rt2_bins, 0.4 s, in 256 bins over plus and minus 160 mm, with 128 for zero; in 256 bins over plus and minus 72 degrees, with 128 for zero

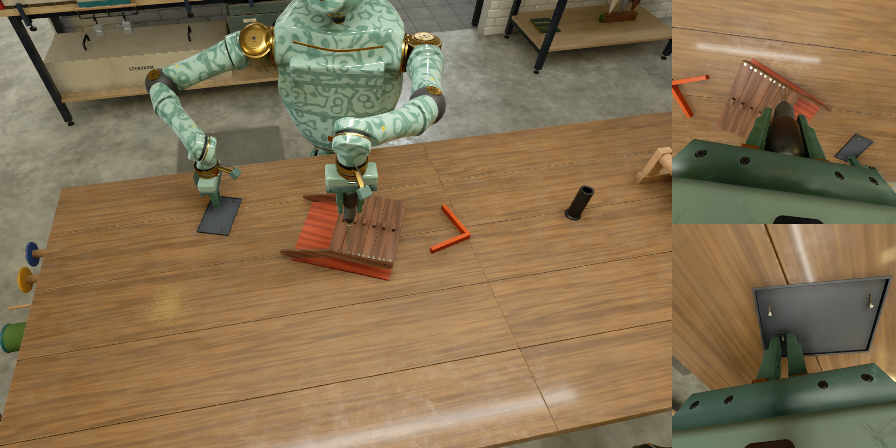R 437 -342 16, 0 0 -100, 99 10 0, 10. L 638 79 256, 0 0 -100, 17 -99 0, 34. Base. Camera 1370 120 1068, -64 -6 -77, -10 99 0

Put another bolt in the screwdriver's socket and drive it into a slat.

0 128 129 126 128 128 128 231 128 128 128 128 128 128 255 128 128 128
